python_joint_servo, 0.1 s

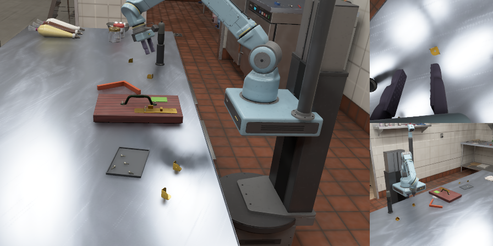R joints 30 45 4 78 -32 98 -25, 527 -242 124, -36 21 -91, 51 86 0, 38. Torso joints 431. Base. Camera 579 1468 586, -13 -89 -43, -99 11 7
arm.servo_j([0.527, 0.787, 0.075, 1.361, -0.552, 1.717, -0.440])
arm.gripper.move(0.038)
torso.move(0.431)
base.move(0.000, 0.000, 0.000)

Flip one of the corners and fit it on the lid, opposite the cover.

arm.servo_j([0.530, 0.770, 0.075, 1.391, -0.515, 1.657, -0.396])
